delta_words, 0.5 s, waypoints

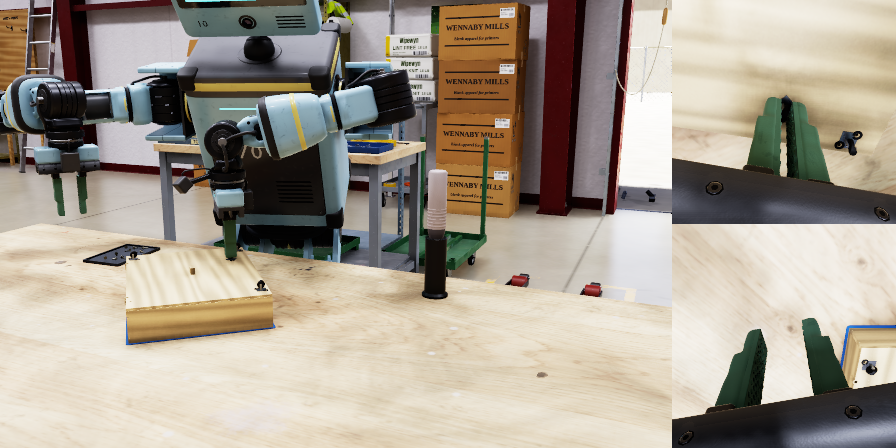R -518 261 1294, 0 100 0, 87 0 50, 29. L -202 332 1235, 0 100 0, -24 0 97, 7. Base. Camera 1168, 0 22 97, 100 1 0

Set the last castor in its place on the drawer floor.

L up 7 close 7
